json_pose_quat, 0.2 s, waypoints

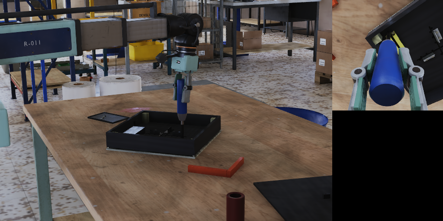R 713 159 192, -14 -3 -99, -25 97 0, 31. Base. Camera 16 -1396 583, 37 90 -25, 92 -39 -2
{"arm": {"position": [0.713, 0.159, 0.192], "rotation": [0.071, 0.126, -0.989, 0.007], "gripper": 0.031}, "base": [0.000, 0.000, 0.000]}

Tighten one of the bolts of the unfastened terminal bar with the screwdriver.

{"arm": {"position": [0.715, 0.159, 0.193], "gripper": 0.022}}
